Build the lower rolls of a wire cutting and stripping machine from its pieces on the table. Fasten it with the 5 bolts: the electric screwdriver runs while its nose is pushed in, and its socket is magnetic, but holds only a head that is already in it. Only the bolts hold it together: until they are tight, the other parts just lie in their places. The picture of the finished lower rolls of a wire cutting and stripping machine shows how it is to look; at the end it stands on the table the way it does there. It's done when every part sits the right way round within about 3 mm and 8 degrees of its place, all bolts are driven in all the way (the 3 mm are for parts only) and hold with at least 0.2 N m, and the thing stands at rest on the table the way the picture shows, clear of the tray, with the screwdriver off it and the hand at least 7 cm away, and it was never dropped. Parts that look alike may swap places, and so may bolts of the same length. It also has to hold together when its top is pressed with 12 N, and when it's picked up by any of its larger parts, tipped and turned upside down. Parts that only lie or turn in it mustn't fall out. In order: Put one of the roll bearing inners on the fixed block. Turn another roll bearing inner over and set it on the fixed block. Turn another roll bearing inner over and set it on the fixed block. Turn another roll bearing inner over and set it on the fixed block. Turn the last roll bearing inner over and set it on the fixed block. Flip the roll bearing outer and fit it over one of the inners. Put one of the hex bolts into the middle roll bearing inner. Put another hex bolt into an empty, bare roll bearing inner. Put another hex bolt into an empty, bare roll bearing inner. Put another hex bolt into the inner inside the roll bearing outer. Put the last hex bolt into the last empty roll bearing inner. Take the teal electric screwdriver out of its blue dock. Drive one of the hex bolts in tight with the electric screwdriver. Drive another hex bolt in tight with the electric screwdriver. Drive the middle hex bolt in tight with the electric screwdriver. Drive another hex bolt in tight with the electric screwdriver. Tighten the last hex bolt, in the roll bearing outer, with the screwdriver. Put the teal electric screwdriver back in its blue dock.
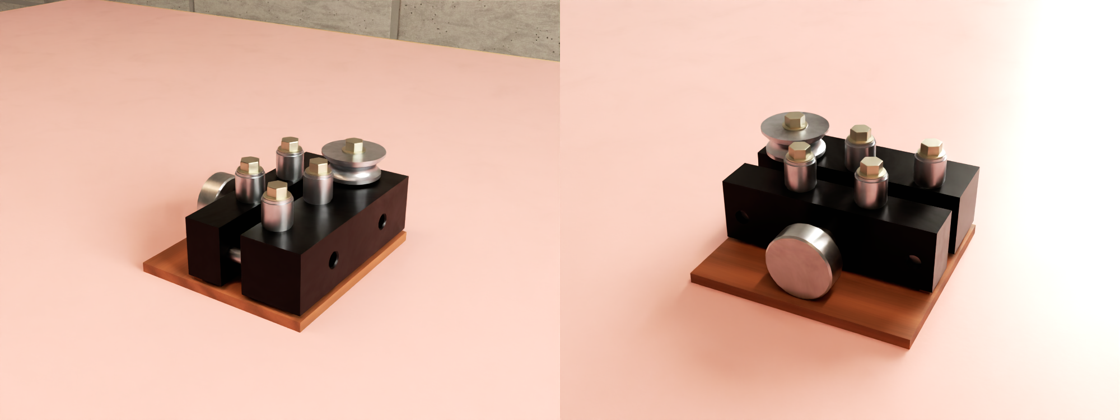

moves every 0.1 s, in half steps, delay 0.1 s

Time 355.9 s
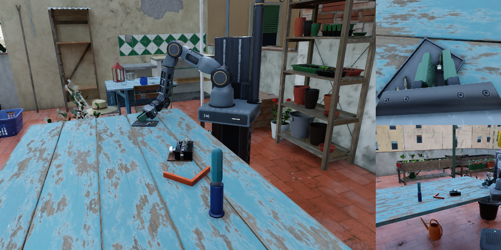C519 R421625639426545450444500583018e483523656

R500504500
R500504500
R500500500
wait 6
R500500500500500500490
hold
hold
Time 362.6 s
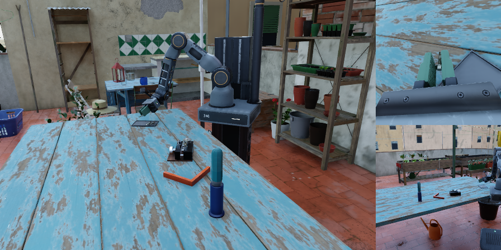C519 R430610619445543428430523567014e489511648

R538488430486472478500
R536490429488470477500
R536492429491470475500
R536494431493470473500
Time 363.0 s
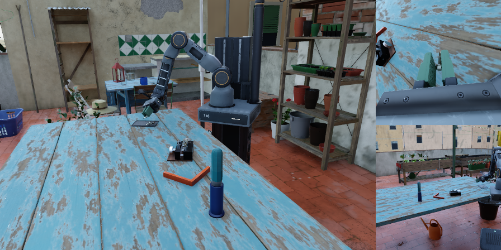C519 R438608605469543415423541549014e489510643

R535494433497470475500
R535494435501470476500
R535494439503470476500
R535492441505468476500
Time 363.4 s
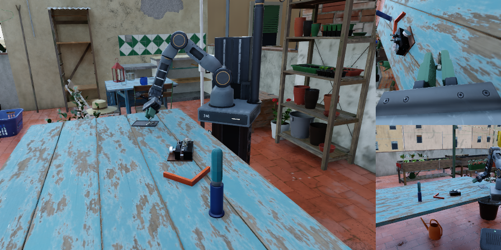C519 R446607591495545411423555532014e488510636

R534492445506468479500
R534492447510470481500
R534492447514470481500
R532492447516470484500
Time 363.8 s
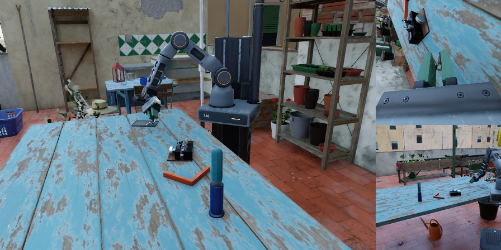C519 R453605580522549416427565519014e488510628

R532492447518470484500
R530494449522472486500
R527494451523472488500
R527496451525472493500
